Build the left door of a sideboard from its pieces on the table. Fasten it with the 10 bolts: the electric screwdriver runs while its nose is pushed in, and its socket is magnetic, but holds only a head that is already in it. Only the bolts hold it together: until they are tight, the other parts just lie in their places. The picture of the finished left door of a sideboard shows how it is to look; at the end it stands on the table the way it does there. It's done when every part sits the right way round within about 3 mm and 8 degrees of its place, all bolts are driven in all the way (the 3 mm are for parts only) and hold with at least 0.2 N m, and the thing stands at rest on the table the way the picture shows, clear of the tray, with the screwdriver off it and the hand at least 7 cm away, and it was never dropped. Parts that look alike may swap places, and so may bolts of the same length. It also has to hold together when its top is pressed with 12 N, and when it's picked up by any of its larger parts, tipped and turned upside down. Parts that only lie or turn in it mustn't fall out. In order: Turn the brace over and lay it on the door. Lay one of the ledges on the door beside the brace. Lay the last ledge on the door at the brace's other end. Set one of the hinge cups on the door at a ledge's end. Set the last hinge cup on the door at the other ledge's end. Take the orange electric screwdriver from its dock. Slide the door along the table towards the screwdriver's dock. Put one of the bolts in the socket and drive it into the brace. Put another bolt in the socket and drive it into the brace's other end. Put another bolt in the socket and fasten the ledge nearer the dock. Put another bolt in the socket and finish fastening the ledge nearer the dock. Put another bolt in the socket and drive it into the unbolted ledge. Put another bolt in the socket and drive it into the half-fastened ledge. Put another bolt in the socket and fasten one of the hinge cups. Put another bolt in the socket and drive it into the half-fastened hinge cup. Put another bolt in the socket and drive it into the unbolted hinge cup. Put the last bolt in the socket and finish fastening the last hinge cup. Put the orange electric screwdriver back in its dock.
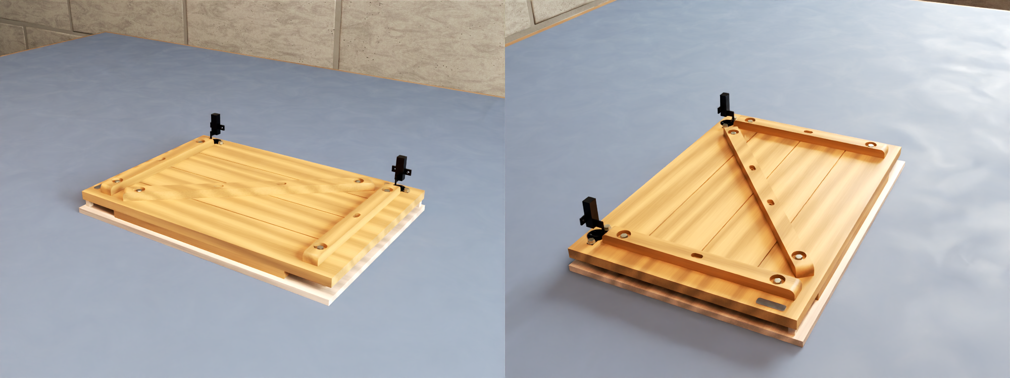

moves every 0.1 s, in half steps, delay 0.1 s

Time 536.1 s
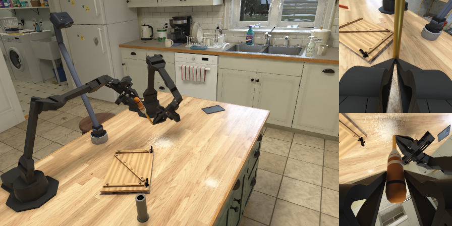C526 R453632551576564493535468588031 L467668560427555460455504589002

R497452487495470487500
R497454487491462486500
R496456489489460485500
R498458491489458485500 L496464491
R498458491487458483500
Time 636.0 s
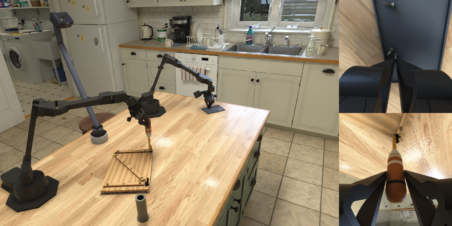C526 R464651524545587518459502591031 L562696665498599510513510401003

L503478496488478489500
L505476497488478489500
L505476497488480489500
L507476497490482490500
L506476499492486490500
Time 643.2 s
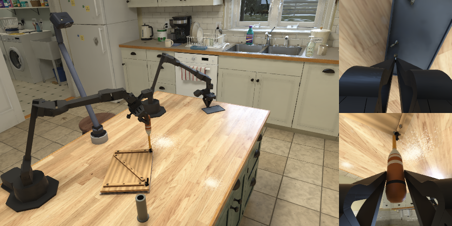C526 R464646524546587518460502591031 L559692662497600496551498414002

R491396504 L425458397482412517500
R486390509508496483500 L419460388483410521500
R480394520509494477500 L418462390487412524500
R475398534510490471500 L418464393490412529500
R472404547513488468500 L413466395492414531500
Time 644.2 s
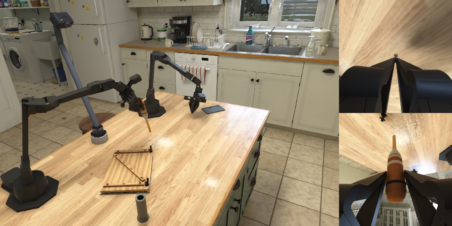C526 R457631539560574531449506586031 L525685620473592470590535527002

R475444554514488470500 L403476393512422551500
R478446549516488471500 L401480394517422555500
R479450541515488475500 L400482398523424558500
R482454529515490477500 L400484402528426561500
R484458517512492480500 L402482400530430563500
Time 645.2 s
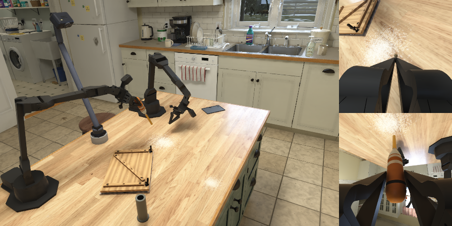C526 R453633551567561543441508580031 L488681581442571460480535592002

L410470402550446563500
R491448502 L418470414549454559500
R492448500506498489500 L433464429541462549500
R492450500 L449452449526474534500
L466446465511486518500
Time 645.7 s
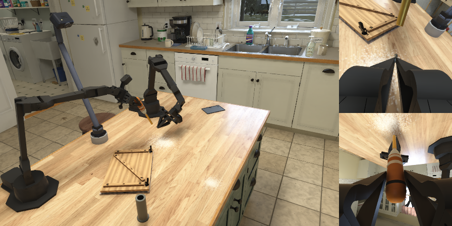C526 R452633552567560544440509580031 L470676564428558461442482579002

R492450498508498489500 L482452478500494508500
L491458484
L497462487
R495446497
R496450497 L498466489
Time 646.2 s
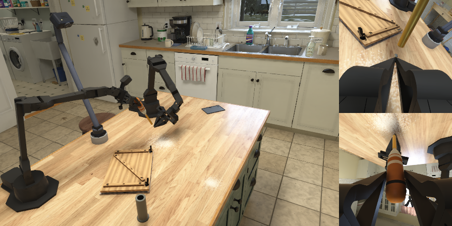C526 R452634552567560545440509579031 L468673562427556461441476577002

R499452496506500491500
hold
hold
hold
L500470490
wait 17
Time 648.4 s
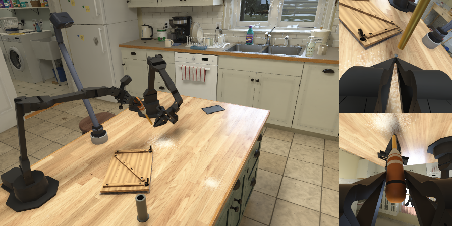C526 R452634552567559545440509579031 L467673561427556461441476577002

L500470492
L498466491
L496464489
L496462489
L496462489
L496462489
L498462491
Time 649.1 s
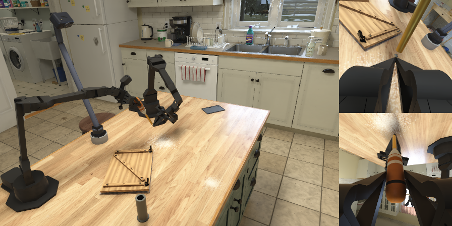C526 R452634552567559545440509579031 L467671561427556461441476577002

L498464491
L500464492
hold
L500466492
hold
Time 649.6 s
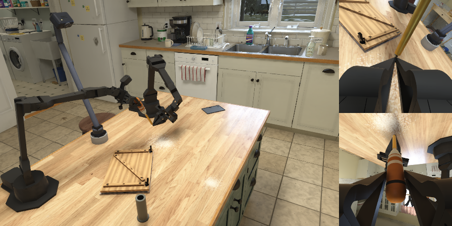C526 R452634552567559545440509579031 L466670561427556461441476577002

L498468489
L498468489
L498466489
hold
R499452496 L498466489
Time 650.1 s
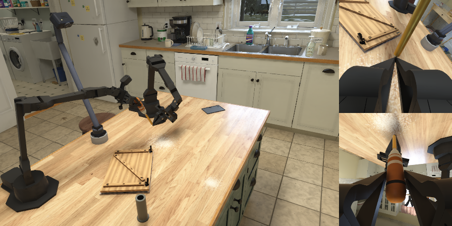C526 R452634552567559545440509579031 L466670561427556461441476577002

R499452494 L496466491
R500452490
R502452488 L494468489
R503452484 L492468488489502496500
R503452484 L492466488481508492500
R503452484 L492466488472514486500
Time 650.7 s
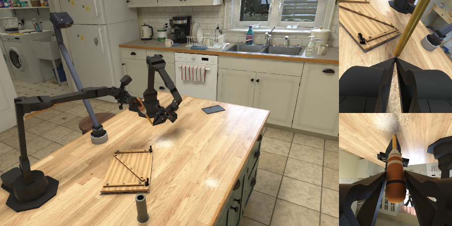C526 R453634552567559545439508579031 L466670560427556461441477577002

R503452484 L490464488465520483500
L490464490463524482500
R503454486 L490464490463524482500
R502454490 L492464490466522485500
R500456492 L491464492472518486500
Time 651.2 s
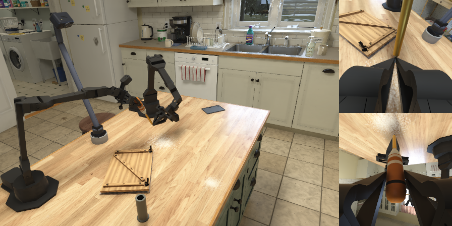C526 R452633552566559546439508579031 L466669560427556460450496586003

R499456494 L491464492477512491500
hold
hold
hold
hold
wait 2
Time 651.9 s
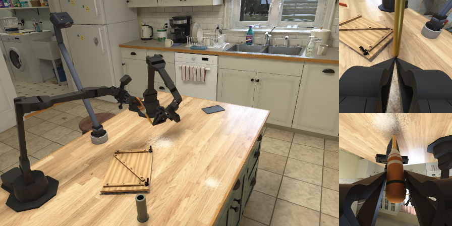C526 R452633552567559545439508579031 L466669560427556460455504589002

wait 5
R501466494506504493500
R500478498507510497500 L495466493
R502482500510520500500
R504476503514530501500 L495466493492500498500
R504474503516536501500
R504474503518540502500
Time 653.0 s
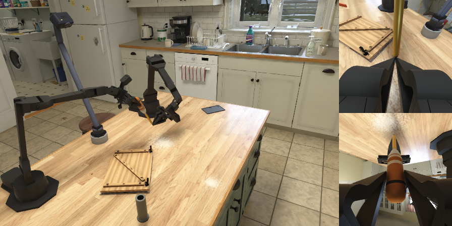C526 R452633552571559539451501587031 L466669560427556461455504589002

R504474503518540500500
R504474503516540499500 L496468491
R504472503516540499500
R504472503518540502500
R502472500518540502500
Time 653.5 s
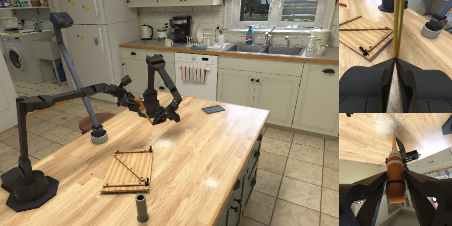C526 R453633551578559524480488597031 L466669560427556461455504589002

R502474500518542502500
R502474500518542502500
R502474500520542502500
R502474498520542504500 L498468489
R502474498520542504500
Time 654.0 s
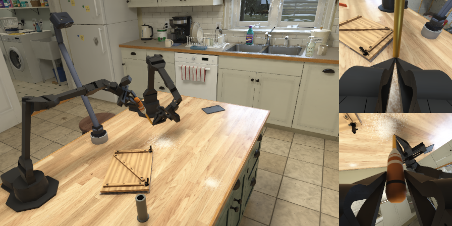C526 R453632551579561507510476596031 L466669560427556461455504589002

R502476498518538502500
R500478500516532501500
R500478500512522500500
hold
R502478500505506497500
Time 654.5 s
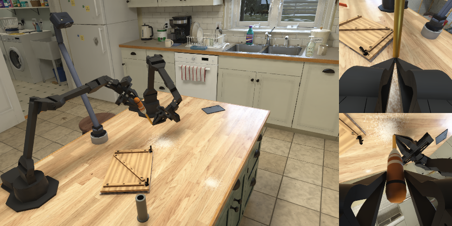C526 R453632551576564495533468589031 L466669560427556461455504589002

hold
hold
hold
hold
hold
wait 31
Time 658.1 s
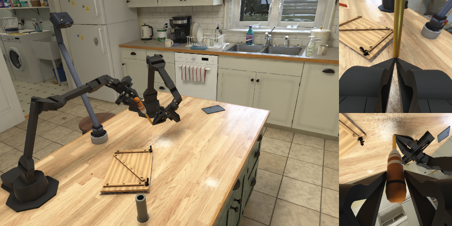C526 R453632551576565493535468588031 L466669560427556460455504589002

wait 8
R500480500
hold
L498470491490500498513
L497472493492500498500
hold
hold
L502478498494500499500
L507494506498500500500
L516506513500500500500
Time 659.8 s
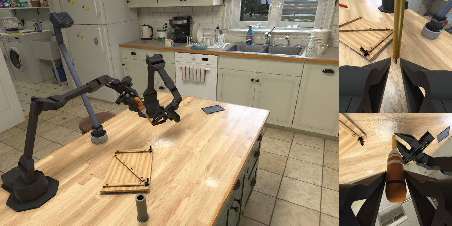C526 R453632551576565493535468588031 L466668560427556460455504589015

L525514517
L529514518
L525508515
L518502512
hold
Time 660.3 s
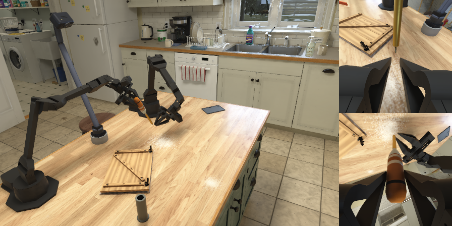C526 R453632551576565493535468588031 L470671563428556460455504589015

hold
hold
hold
hold
hold
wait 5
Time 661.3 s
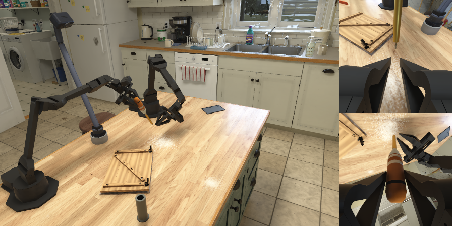C526 R453632551576565493535468588031 L471671563427556460454504589015

hold
hold
hold
hold
hold
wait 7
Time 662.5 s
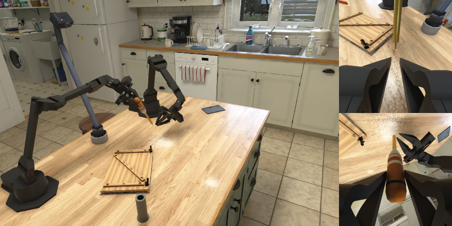C526 R453632551576565493535468588031 L471671563427556460455504589015

hold
hold
hold
hold
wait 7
R504476499502498498500 L509488506498498498500
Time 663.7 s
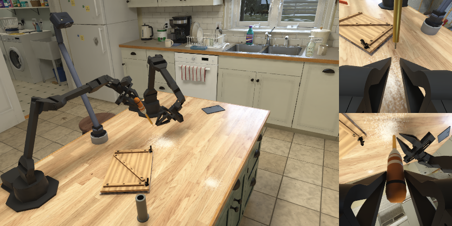C526 R453632551576565493535468588031 L471671563427556460455504589015

R509472496498494502500 L523480515500492492497
R516468493495490503500 L542476533503486486500
R518466491495490503500 L559476549504482480497
R521468486493488507500 L576482567506478479500
R524470484490482510500 L586490579509478477500
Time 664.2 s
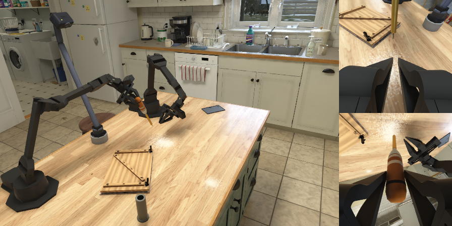C526 R454632550573568494531474591031 L478671569433562458449503586009

R526472481487478512500 L594494589511476478500
R529474477489476514500 L599496596512478480500
R528476473489474514500 L599498598512478480500
R524478470489470514500 L597500597512476480500
R523480468489466514500 L592502598512476480500
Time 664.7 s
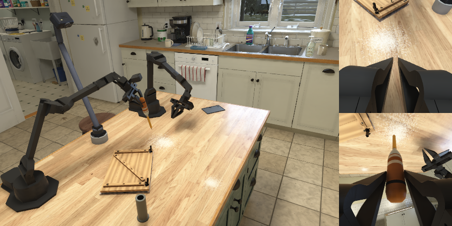C526 R460633546564577498514491599031 L499673590450575456435502576009

R523480468491462513500 L591504602514476480500
R517476467492462509500 L596500601513476478500
R509466465497460505500 L601492596513476474500
R505466466497458504500 L606494593513476474500
R501466465500456502500 L611502594515476478500
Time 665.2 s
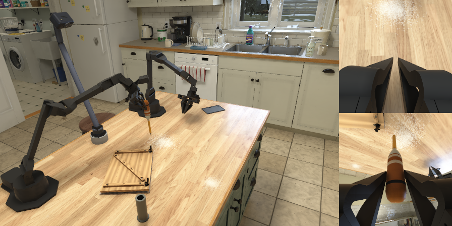C526 R463636540553585507485501599031 L517676610467585458424502564009

R499470465500454498500 L615506597516476481500
R499484465503454496500 L613510598518474483500
R498492469503464495500 L611506598518474481500
R497490473 L609502596518474481500
R496480479 L610500594518474481500
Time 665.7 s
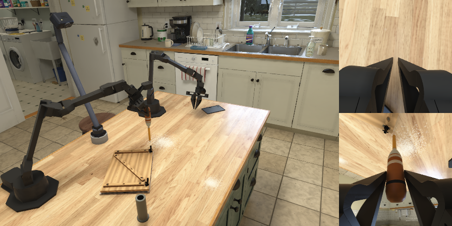C526 R464643534545588518457503590031 L537678630483592465414503550009

R495472485 L608502589518474481500
R496466489 L608502589518474481500
R500462492506498489500 L608504593518476483500
R500458492 L607504597520476484500
R500454492 L608504602520474484500
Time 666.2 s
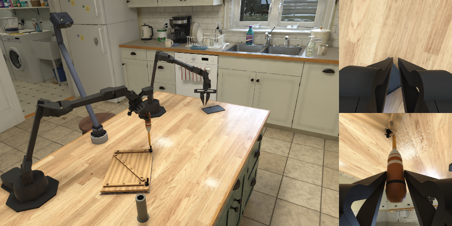C526 R464648532544588519456502590031 L557681649497597476407506535009

L608504604520474484500
R499448494 L610506602520474484500
L606510593520476484500
L598514579519476486500
L580518559517480487500
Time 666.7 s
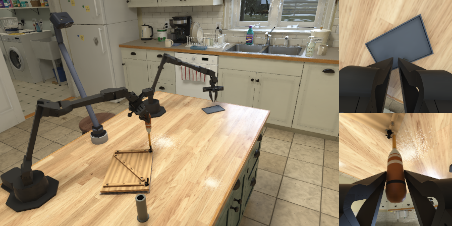C526 R464649531544588519456502590031 L576685668507599490402509519009

L559524543515482487500
L537524530512486490500
L516522520509490494500
L508512512
L503504507
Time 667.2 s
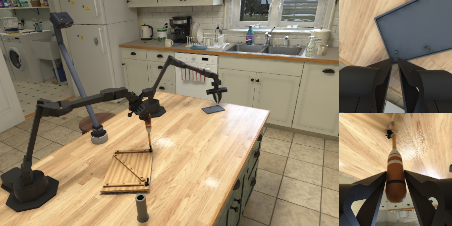C526 R464649531544588519456502590031 L582692674511599498401511510009

hold
hold
hold
hold
hold
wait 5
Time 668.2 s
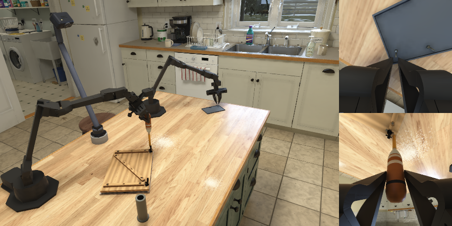C526 R464649531544588519456502590031 L582692674511599499401511510009

hold
hold
hold
hold
hold
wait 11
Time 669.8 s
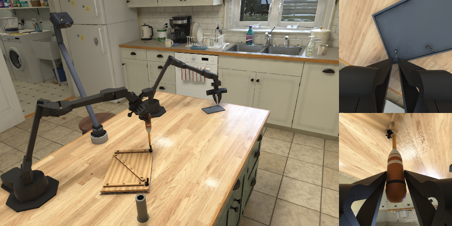C526 R464649531544588519456502590031 L582693674511599499401511510009

hold
R498446498
hold
hold
hold
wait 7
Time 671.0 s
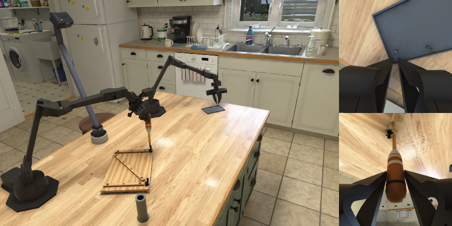C526 R464649531544588519456502590031 L582693674511599499401511510009

hold
hold
hold
hold
hold
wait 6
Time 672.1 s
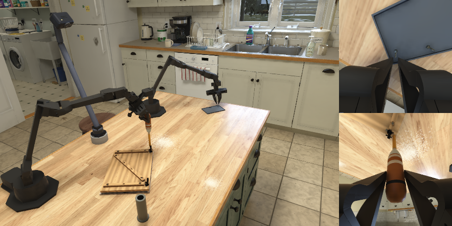C526 R464649531544588519456502590031 L582693674511599499401511510009

hold
hold
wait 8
R499450496 L503496496
R497452493 L504500491500500498500
R497454493 L502504488
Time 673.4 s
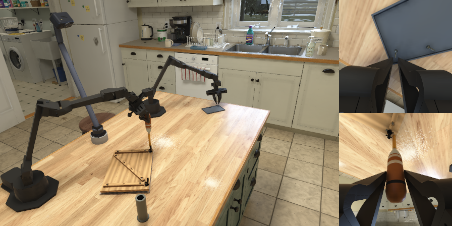C526 R464649531544588519456502590031 L582693674511599499401511509009

R498454491 L505506487
R497452493 L504506491
R497452495 L503506495
R496452497 L502504498
L502504498
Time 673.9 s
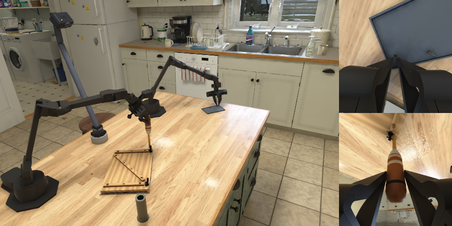C526 R463651530544588519456502590031 L582695672511599499401511510009

R498450498 L504502499
R498450498 L504504499500500498497
R498452498
R498452498
R498454498 L502500498500500500497
